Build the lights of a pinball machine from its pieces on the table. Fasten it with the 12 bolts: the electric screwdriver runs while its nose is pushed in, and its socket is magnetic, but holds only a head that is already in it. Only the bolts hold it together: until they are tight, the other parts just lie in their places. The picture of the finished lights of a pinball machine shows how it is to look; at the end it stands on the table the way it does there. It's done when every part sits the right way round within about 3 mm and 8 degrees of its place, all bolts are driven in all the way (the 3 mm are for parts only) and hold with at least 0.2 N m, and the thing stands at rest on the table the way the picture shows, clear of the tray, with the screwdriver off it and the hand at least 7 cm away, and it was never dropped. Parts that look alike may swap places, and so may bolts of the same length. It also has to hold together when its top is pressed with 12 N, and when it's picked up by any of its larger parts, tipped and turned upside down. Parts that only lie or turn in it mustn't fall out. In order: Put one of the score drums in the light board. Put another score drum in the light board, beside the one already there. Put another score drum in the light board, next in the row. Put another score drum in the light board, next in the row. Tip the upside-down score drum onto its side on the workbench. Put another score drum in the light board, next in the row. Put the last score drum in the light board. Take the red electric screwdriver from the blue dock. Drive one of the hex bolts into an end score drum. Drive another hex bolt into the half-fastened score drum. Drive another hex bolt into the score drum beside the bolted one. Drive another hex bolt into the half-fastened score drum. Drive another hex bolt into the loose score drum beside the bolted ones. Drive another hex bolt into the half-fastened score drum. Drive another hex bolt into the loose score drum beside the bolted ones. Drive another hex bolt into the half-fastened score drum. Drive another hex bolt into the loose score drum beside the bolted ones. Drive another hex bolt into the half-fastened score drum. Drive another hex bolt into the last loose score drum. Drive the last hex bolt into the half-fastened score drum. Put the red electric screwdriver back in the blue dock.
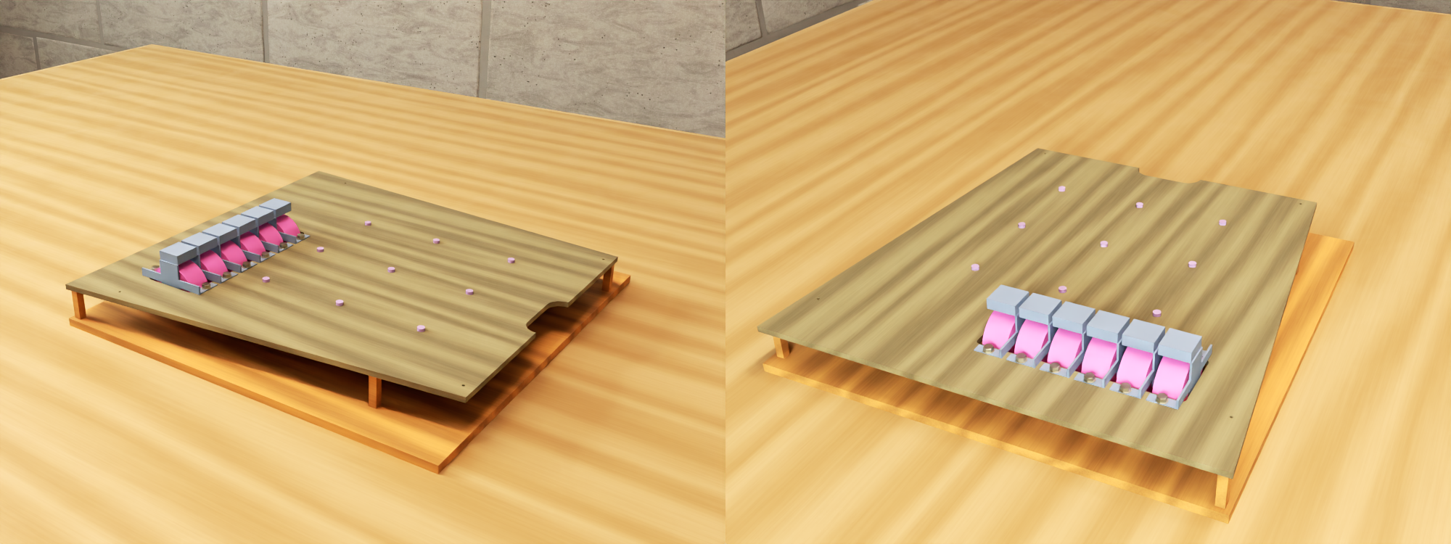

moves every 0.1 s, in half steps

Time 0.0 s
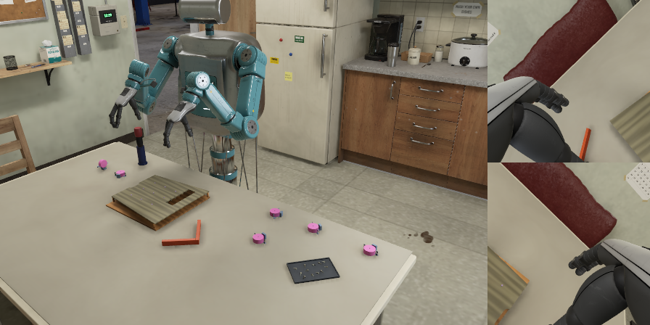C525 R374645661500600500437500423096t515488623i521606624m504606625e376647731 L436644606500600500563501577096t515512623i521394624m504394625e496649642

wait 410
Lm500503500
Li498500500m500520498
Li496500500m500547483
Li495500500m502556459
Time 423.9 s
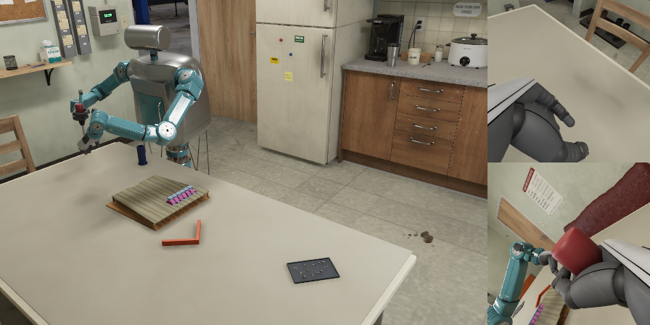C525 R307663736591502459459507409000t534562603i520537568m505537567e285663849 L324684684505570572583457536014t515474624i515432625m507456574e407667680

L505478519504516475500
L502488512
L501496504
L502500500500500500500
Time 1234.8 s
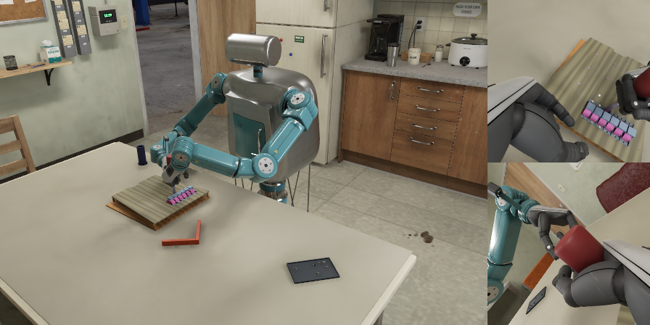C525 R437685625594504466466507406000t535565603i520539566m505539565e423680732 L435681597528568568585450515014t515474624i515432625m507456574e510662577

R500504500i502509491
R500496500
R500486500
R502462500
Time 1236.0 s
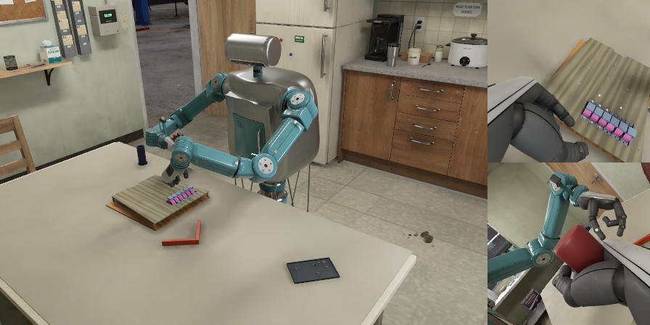C525 R444669649600503500499507400000t535565603i520539566m506539566e417670742 L435681597528568568585450515014t515474624i515432625m507456574e510662577

R503498520m500508492
hold
hold
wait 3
Rm499508492
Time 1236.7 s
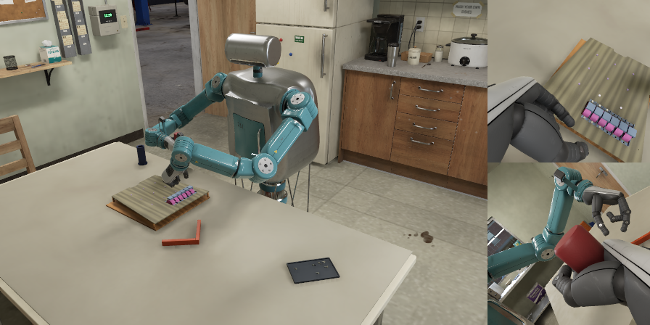C525 R444669651600502502502507400000t535565603i520539566m506539565e417670742 L435682597528568568585450515014t515474624i515432625m507456574e510662577

B500504502
B499513508
B499526516
B498538524
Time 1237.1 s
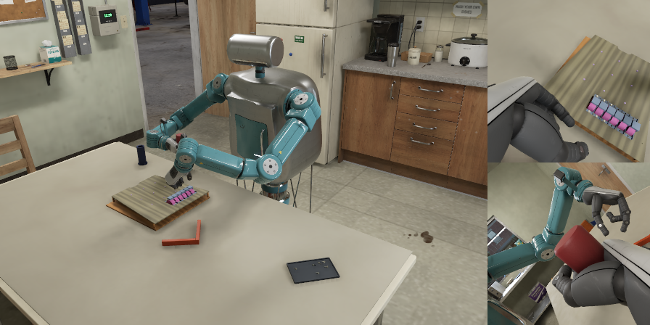C525 R448669645600502505505507400000t535565603i520539566m505539565e419670736 L441681592526568568585450517014t515474624i515432625m507456574e516662573

B497548529
Rm501508492 B496555534
B495560537
Ri501509492 B495561538
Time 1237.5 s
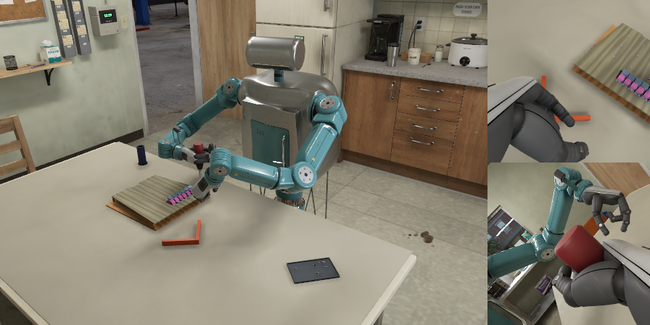C525 R470669620599502515515507401000t535565603i520539566m506539565e432670708 L469682566519568571582450526014t515474624i515432625m507456574e545662556

R502498500498500502500 B496560537
B496556535
B496550531
B497541525
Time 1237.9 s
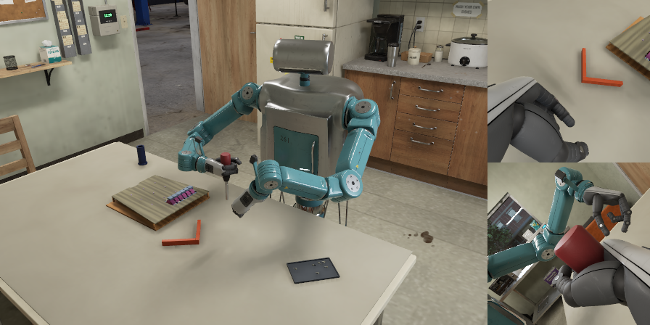C525 R496669597597503526526507404000t535565603i520539566m506539565e448670680 L500682543511568573579450535014t515474624i515432625m507456574e577662541

B498530518
B499517511
Rm500508492 B500507505
R496500503 B502508506
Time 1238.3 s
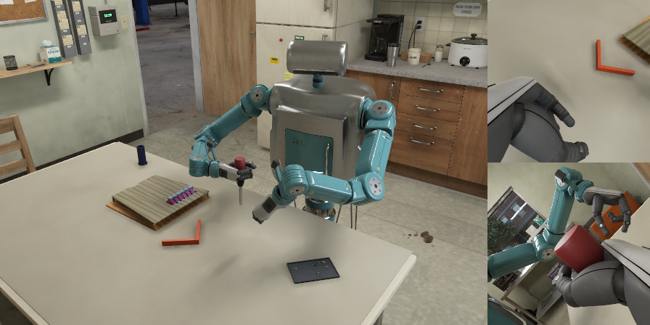C525 R506669589595503530529507405000t535565603i520539566m506539565e455670670 L513682536508568573578450538014t515474624i515432625m507456574e590662537

B505519512
B507533521
B509545528
B510553532
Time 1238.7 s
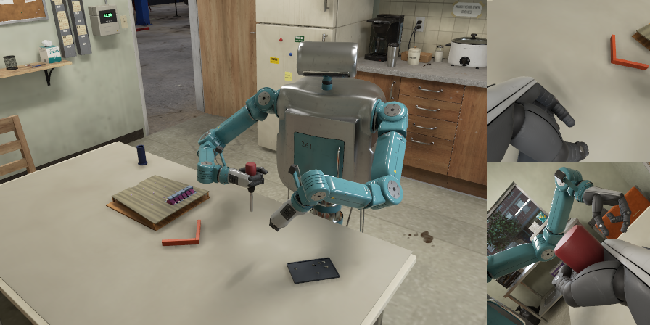C525 R519669576594503535535506406000t535565603i520539566m506539565e463670654 L528682523504568573575450542014t515474624i515432625m507456574e605662528

B511558535
Ri501508491 B512561537
B512560537
B511556535
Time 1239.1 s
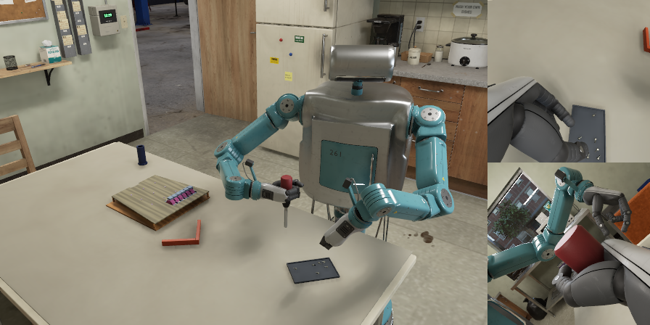C525 R547669551589503545545507411000t535565603i520539566m506539565e483670622 L562682500496568573570450550014t515474624i515432625m507456574e638662514

B509549531
B508541526
B506530519
B504517511
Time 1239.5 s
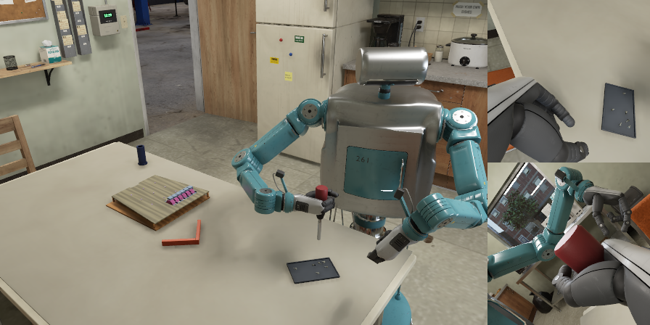C525 R569669536585503553552507415000t535565603i520539566m506539565e499670602 L588682486490568573566450556014t515474624i515432625m507456574e662662506

hold
hold
Ri502509491
hold
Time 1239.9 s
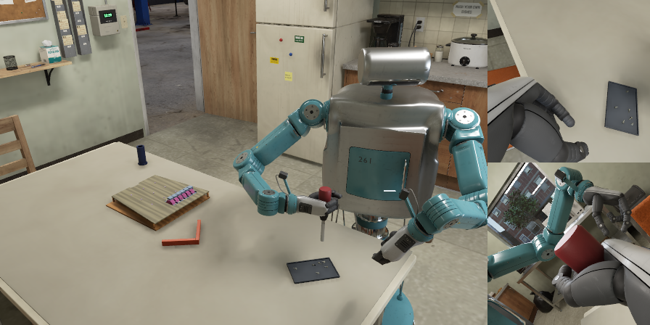C525 R569669535585503553553506415000t535565603i520539566m506539565e500670600 L589682485490568573566450556014t515474624i515432625m507456574e664662506

hold
hold
hold
hold
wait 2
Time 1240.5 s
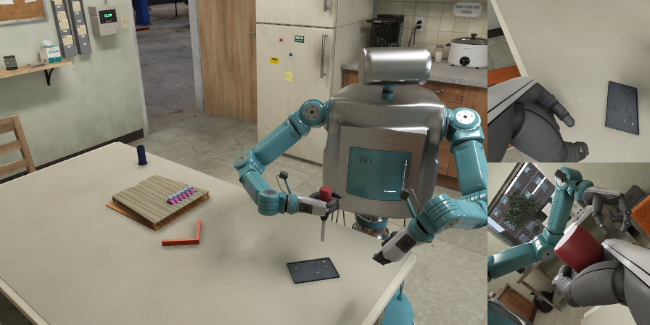C525 R570669535585503553553507415000t535565603i520539566m506539565e500670600 L589682485490568573566450556014t515474624i515432625m507456574e664662506

hold
Ri501509491
hold
hold
hold
Rm499508492
hold
hold
Rm500508492
hold
hold
hold
hold
Rm501508492
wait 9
Rm500508492
hold
hold
hold
hold
hold
Ri501509492
hold
hold
hold
hold
hold
hold
Rm499508492
hold
hold
hold
hold
Rt499501499m501508492
Ri501508491
hold
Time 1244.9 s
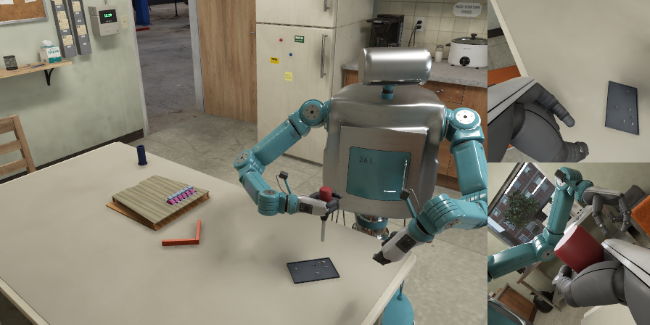C525 R570669535585503553553507415000t535565602i520539566m505539565e500670600 L589682485490568573566450556014t515474624i515432625m507456574e664662506

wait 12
Ri502509491
hold
hold
hold
hold
hold
hold
hold
hold
hold
Ri501509491
hold
hold
hold
hold
Rm499508492
hold
hold
hold
hold
Rm501508492
hold
hold
hold
hold
hold
hold
hold
hold
Re494490499
